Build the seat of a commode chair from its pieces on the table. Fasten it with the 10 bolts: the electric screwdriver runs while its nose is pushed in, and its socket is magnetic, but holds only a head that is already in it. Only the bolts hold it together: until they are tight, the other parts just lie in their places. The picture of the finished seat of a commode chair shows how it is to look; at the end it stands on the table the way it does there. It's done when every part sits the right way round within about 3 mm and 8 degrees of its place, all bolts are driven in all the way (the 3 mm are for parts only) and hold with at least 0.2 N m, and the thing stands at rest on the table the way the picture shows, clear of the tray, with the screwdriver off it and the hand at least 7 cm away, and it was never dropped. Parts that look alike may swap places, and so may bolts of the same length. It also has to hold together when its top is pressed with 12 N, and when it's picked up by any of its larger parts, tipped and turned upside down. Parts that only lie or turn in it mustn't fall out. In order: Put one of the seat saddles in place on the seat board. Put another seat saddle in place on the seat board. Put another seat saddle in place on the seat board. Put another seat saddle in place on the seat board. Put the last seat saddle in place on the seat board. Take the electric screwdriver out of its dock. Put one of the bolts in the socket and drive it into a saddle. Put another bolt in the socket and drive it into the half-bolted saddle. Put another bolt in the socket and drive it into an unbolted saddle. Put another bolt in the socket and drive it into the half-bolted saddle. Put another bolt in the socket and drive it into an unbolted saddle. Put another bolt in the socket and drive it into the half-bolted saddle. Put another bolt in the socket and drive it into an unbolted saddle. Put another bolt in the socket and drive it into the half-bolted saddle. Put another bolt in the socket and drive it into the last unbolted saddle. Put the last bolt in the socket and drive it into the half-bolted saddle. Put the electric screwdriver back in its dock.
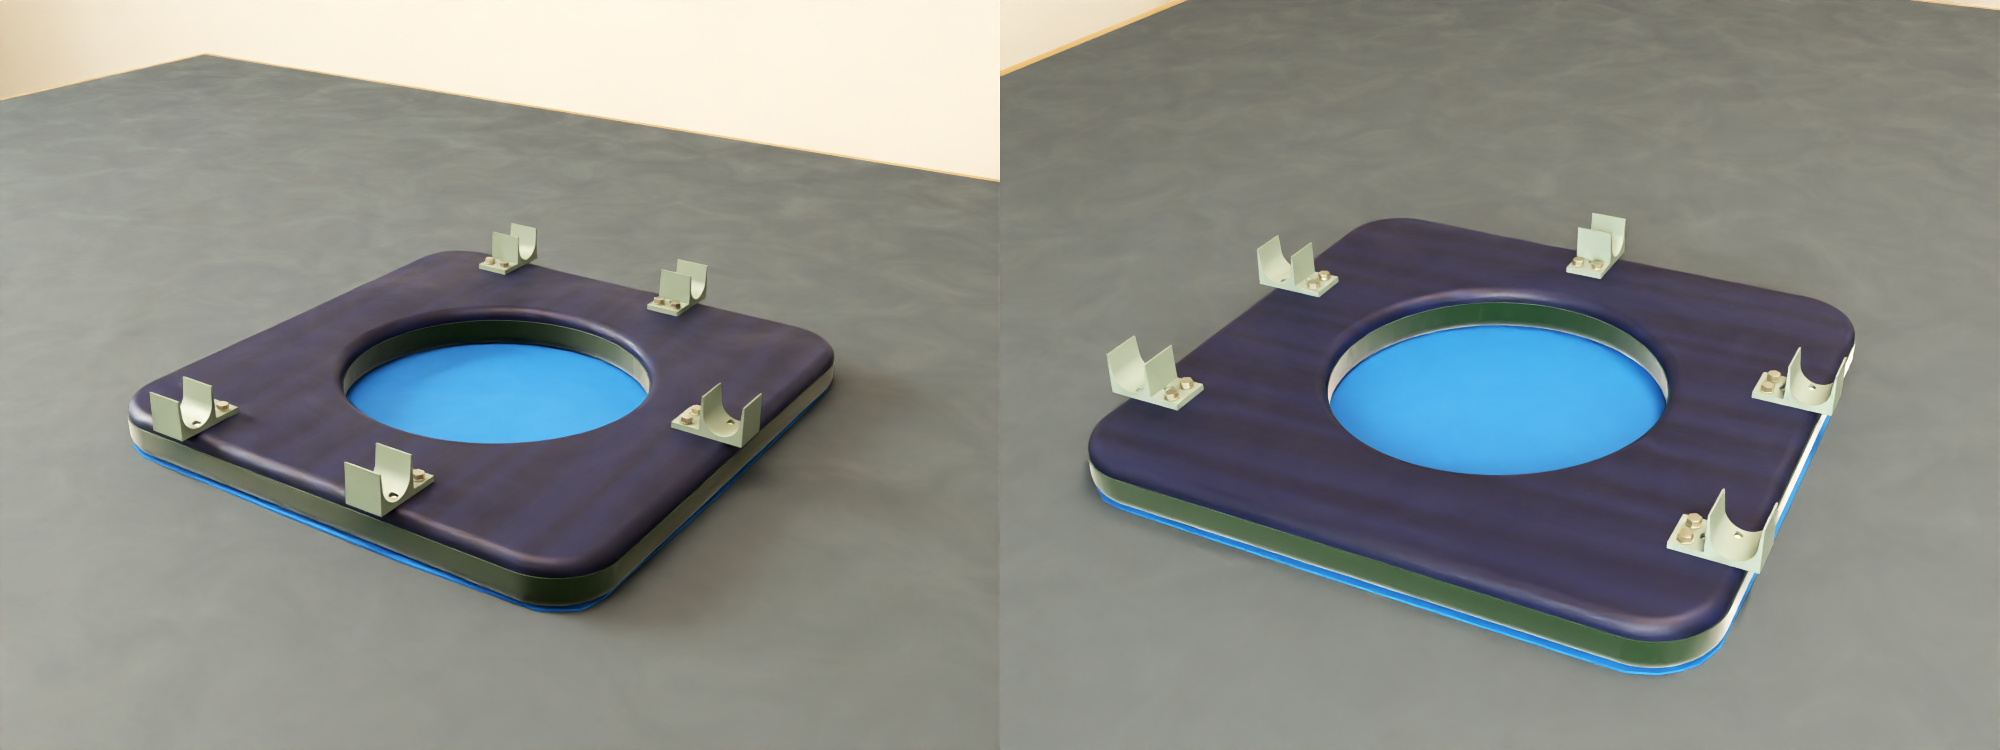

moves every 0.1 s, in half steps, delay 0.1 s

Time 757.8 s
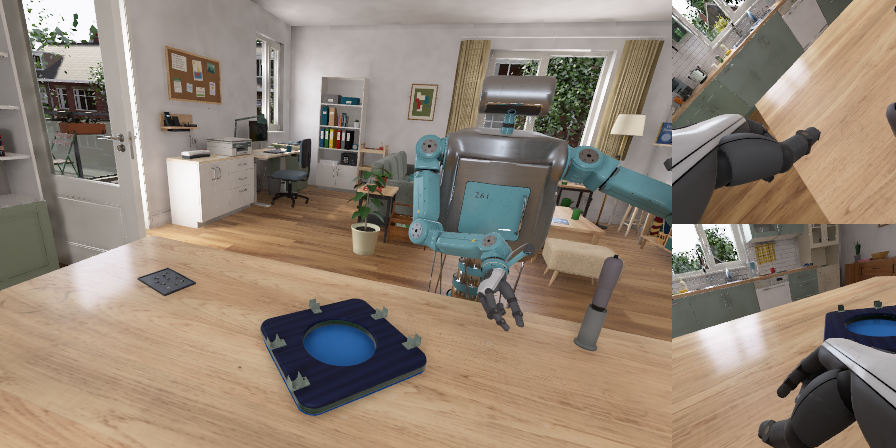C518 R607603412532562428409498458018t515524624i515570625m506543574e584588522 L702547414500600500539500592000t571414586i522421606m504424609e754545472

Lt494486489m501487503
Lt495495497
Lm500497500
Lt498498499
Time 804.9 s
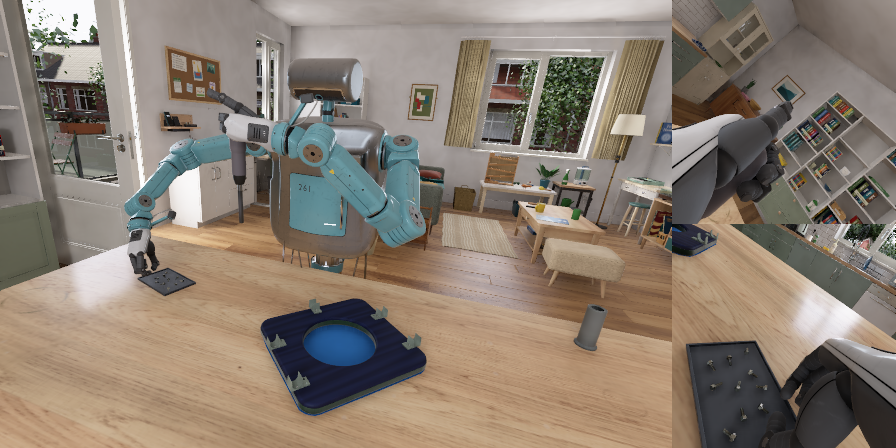C518 R370618472526597499507497400006t517530607i518559608m506543574e365540558 L440503438433491574574503567000t566405579i522466571m505470566e542556438

Rt500499498i500497498m500500498
Rt501499498i501496498m500500497
Rm500500497
Rt500501500m500500497
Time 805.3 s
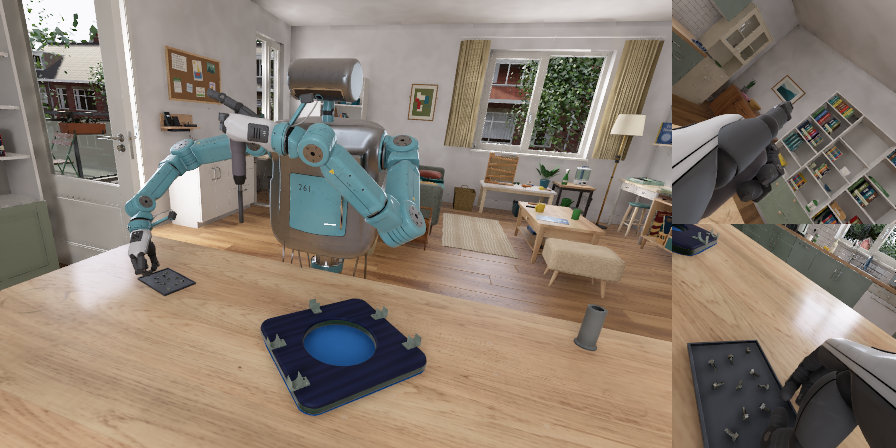C518 R370618472526597499507498400003t518531605i519555606m506543571e365540558 L440503438433491574574503567000t566405579i522466571m505470566e542556438

Rt500501500m500500497
Rt500501500m500500497
Rt500501500m500500497
Rm500500497
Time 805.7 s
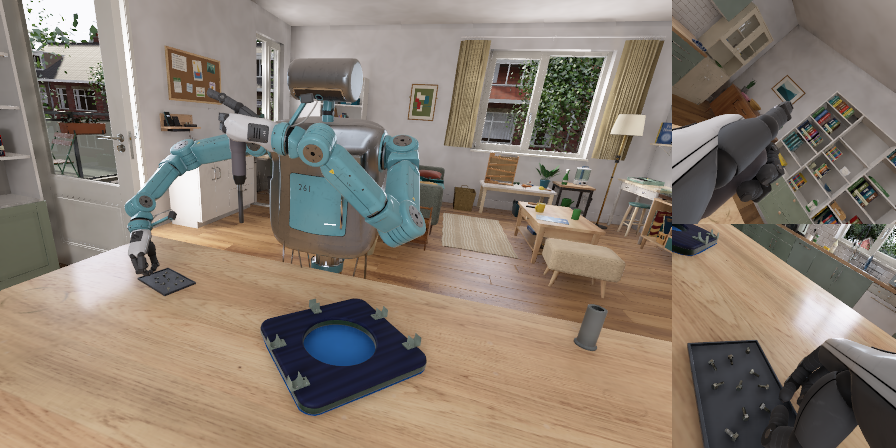C518 R370618472526597499507498400001t518533605i519554606m507543567e365540558 L440503438433491574574503567000t566405579i522466571m505470566e542556438

Rt500501500m500500497
Rm500500497
Rm500501498
Rm500501498
Rm500501499
